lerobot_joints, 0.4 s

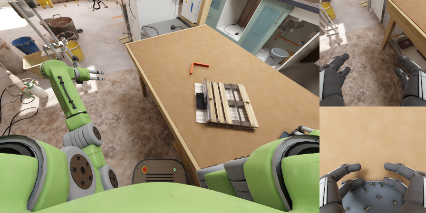R joints 78 -8 84 33 43 -99 96, 256 -736 775, 31 -40 -86, -79 -62 0, 46, tips 18 -31 131, 18 31 131, -18 31 131, -18 -31 131. L joints 31 -6 86 37 48 -94 92, 631 427 849, 67 1 -74, 2 -100 0, 112, tips 18 64 146, 18 -64 147, -18 -64 146, -18 64 147. Torso joints 505. Base. Head 0 58. Camera 102 -1 1338, 53 0 -85, 0 -100 0
{"right_j1.pos": 77.6, "right_j2.pos": -7.8, "right_j3.pos": 84.5, "right_j4.pos": 33.5, "right_j5.pos": 43.4, "right_j6.pos": -99.4, "right_j7.pos": 96.2, "right_grip.pos": 37, "right_thumb_x.pos": 18.4, "right_thumb_y.pos": -31.2, "right_thumb_z.pos": 130.7, "right_index_x.pos": 18.4, "right_index_y.pos": 31.2, "right_index_z.pos": 131.1, "right_middle_x.pos": -18.4, "right_middle_y.pos": 30.5, "right_middle_z.pos": 130.8, "right_ring_x.pos": -18.4, "right_ring_y.pos": -30.7, "right_ring_z.pos": 130.9, "left_j1.pos": 30.7, "left_j2.pos": -5.8, "left_j3.pos": 85.8, "left_j4.pos": 36.8, "left_j5.pos": 48.1, "left_j6.pos": -94.3, "left_j7.pos": 92.0, "left_grip.pos": 89, "left_thumb_x.pos": 18.4, "left_thumb_y.pos": 64.1, "left_thumb_z.pos": 146.5, "left_index_x.pos": 18.4, "left_index_y.pos": -63.7, "left_index_z.pos": 146.6, "left_middle_x.pos": -18.4, "left_middle_y.pos": -64.4, "left_middle_z.pos": 146.4, "left_ring_x.pos": -18.4, "left_ring_y.pos": 64.3, "left_ring_z.pos": 146.9, "t1.pos": 505.2, "forward.pos": 0.0, "left.pos": 0.0, "turn_left.pos": 0.0, "pan.pos": 0.0, "tilt.pos": 57.9}

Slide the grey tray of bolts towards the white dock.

{"right_j1.pos": 78.9, "right_j2.pos": -15.4, "right_j3.pos": 88.7, "right_j4.pos": 37.3, "right_j5.pos": 42.7, "right_j6.pos": -100.4, "right_j7.pos": 98.2, "right_grip.pos": 36, "right_thumb_x.pos": 18.4, "right_thumb_y.pos": -30.6, "right_thumb_z.pos": 130.8, "right_index_x.pos": 18.4, "right_index_y.pos": 31.2, "right_index_z.pos": 131.1, "right_middle_x.pos": -18.4, "right_middle_y.pos": 32.5, "right_middle_z.pos": 131.4, "right_ring_x.pos": -18.4, "right_ring_y.pos": -32.6, "right_ring_z.pos": 132.2, "left_j1.pos": 30.7, "left_j2.pos": -5.9, "left_j3.pos": 85.8, "left_j4.pos": 36.9, "left_j5.pos": 48.1, "left_j6.pos": -94.3, "left_j7.pos": 92.0, "left_grip.pos": 89, "left_thumb_x.pos": 18.4, "left_thumb_y.pos": 64.1, "left_thumb_z.pos": 146.5, "left_index_x.pos": 18.4, "left_index_y.pos": -64.1, "left_index_z.pos": 146.6, "left_middle_x.pos": -18.4, "left_middle_y.pos": -64.2, "left_middle_z.pos": 146.4, "left_ring_x.pos": -18.4, "left_ring_y.pos": 64.3, "left_ring_z.pos": 146.9, "t1.pos": 504.9, "forward.pos": 0.1, "left.pos": 0.0, "turn_left.pos": 0.0, "pan.pos": 0.0, "tilt.pos": 57.9}
